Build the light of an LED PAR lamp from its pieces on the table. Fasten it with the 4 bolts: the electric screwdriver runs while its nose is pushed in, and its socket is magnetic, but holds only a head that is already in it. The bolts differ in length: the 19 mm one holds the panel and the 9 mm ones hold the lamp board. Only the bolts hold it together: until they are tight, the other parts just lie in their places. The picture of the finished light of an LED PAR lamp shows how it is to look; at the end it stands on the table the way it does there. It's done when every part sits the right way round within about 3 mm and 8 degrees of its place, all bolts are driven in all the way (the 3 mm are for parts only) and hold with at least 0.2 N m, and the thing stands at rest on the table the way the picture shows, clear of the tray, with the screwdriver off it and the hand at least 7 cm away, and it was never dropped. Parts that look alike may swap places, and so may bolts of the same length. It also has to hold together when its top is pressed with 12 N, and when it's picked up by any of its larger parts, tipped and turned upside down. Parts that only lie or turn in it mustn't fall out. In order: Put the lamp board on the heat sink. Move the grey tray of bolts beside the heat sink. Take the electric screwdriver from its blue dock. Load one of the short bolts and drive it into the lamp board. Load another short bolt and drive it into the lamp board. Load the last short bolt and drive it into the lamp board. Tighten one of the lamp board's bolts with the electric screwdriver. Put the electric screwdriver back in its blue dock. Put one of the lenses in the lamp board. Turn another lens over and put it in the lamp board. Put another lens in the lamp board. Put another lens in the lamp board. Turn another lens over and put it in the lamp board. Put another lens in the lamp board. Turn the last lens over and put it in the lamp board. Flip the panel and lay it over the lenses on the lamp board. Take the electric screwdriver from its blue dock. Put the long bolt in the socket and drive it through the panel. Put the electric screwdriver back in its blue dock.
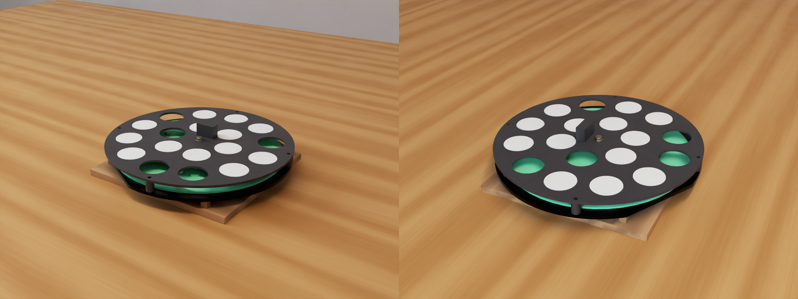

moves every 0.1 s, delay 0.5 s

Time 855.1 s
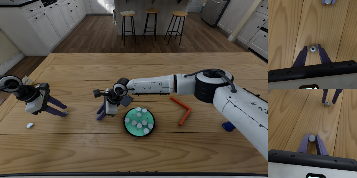C550 R447638310442581492483497598027e557559298 L404632320526596512531503405042e365542244 E500550

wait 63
R500494500
R500483500
R506475500500497499500
R518474498501490498500
R531476496501484498500
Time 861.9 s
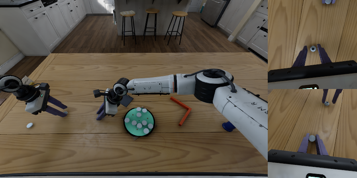C550 R447638310442581492483497598026e557559298 L404632320526596512531503405042e365542244 E500550

R542480495501479498500
R548485494500475498500
R551490494499474498500
R552496495499473499500
R552502495499473500500
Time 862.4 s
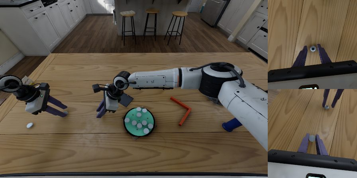C550 R452627310444582488473496596026e564552299 L404632320526596512531503405042e365542244 E500550

R549508494498474501500e513503497
R545514495497476501500
R534518497497482501500
R518520498498491500500
R506516499
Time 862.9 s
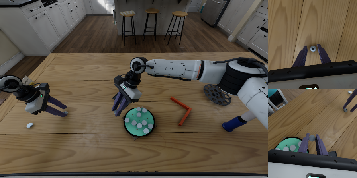C550 R479621305457583465433496574026e576552298 L404632320526596512531503405042e365542244 E500550

R501508500500499500500
hold
hold
hold
hold
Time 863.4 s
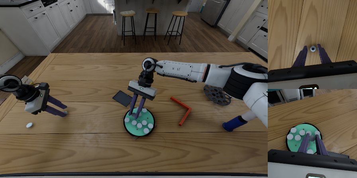C550 R497629302468581450413497550026e578556296 L404632320526596512531503405042e365542243 E500550

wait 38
R500501500
R500502499
R500504499
R499504500
R499504500
R499503499
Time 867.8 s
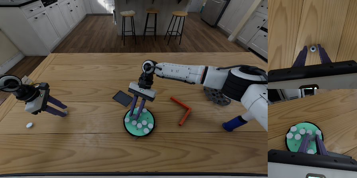C550 R497630303468581450413497550026e578556296 L404632320526596512531503405042e365542243 E500550

R499502499
R500502500
R500502501
R500502500
R500502500
